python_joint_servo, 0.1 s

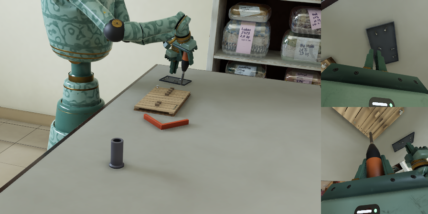R joints 56 17 -54 77 90 -90 12, 542 -29 188, 12 47 -88, -86 49 15, 37. L joints 23 -10 -2 84 40 -145 19, 427 201 65, -16 15 -98, 63 78 2, 9. Torso joints 399. Base. Camera 902 -1881 643, -23 91 -34, 96 27 6
right.servo_j([0.973, 0.298, -0.944, 1.343, 1.577, -1.563, 0.207])
right.gripper.move(0.037)
left.servo_j([0.395, -0.168, -0.033, 1.458, 0.698, -2.532, 0.337])
left.gripper.move(0.009)
torso.move(0.399)
base.move(0.000, 0.000, 0.000)

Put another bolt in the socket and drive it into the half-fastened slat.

right.servo_j([0.966, 0.319, -0.951, 1.378, 1.529, -1.552, 0.210])
right.gripper.move(0.000)
left.servo_j([0.392, -0.166, 0.027, 1.468, 0.701, -2.481, 0.529])
